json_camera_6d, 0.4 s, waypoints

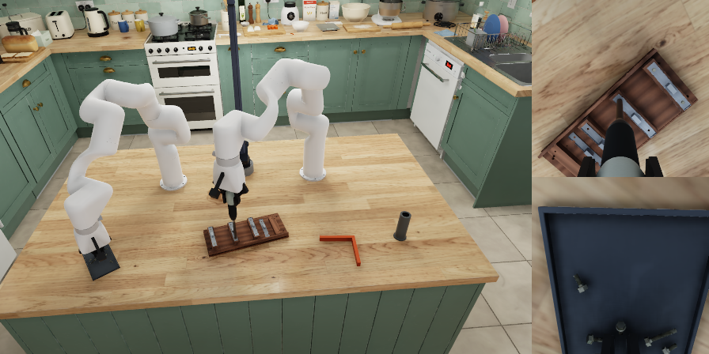R -613 274 1328, -7 72 69, -80 38 -47, 8. L -118 70 1238, 1 81 58, -90 -24 36, 34. Camera 1028, -3 -80 -60
{"right": {"position": [-0.613, 0.274, 1.328], "rotation": [0.597, 0.585, -0.550, -0.800, 0.377, -0.467], "gripper": 0.008}, "left": {"position": [-0.118, 0.070, 1.238], "rotation": [-0.432, 0.529, -0.730, -0.902, -0.242, 0.359], "gripper": 0.034}}

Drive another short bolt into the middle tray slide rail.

{"right": {"position": [-0.614, 0.277, 1.329], "rotation": [0.596, 0.584, -0.551, -0.800, 0.375, -0.468], "gripper": 0.009}, "left": {"position": [-0.117, 0.070, 1.238], "rotation": [-0.431, 0.525, -0.734, -0.903, -0.250, 0.350], "gripper": 0.000}}
